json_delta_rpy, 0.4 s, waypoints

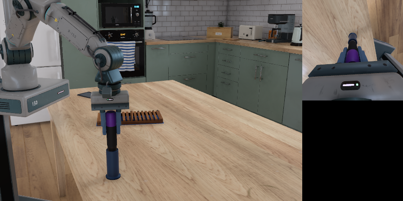R 611 -295 160, -1 2 -100, -92 -40 0, 31. Base. Camera 990 -1156 513, -27 93 -27, 96 28 0

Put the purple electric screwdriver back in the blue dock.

{"arm": {"rotation": {"roll": -0.1, "pitch": 0.7, "yaw": 0.0}, "grip": 0.46}, "base": {"forward": 0.0, "left": 0.1, "turn_left": 0.0}}
